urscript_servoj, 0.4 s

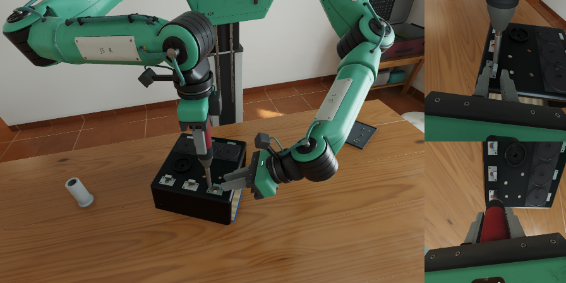R joints 72 39 -77 100 76 -93 -16, 594 -180 292, 1 0 -100, -96 27 -1, 36. L joints 59 6 -81 51 -56 61 -97, 614 -133 163, -32 -79 -53, -90 42 -10, 19. Torso joints 783. Camera 963 -194 624, -74 7 -67, 16 98 -8
servoj([1.2487, 0.6766, -1.3404, 1.7389, 1.3209, -1.6287, -0.2784]) # right
rq_move(171) # right
servoj([1.0364, 0.1105, -1.4198, 0.8910, -0.9720, 1.0722, -1.7013]) # left
rq_move(210) # left
set_torso([0.783])

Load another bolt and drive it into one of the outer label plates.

servoj([1.2493, 0.6774, -1.3370, 1.7398, 1.3287, -1.6310, -0.2790]) # right
rq_move(254) # right
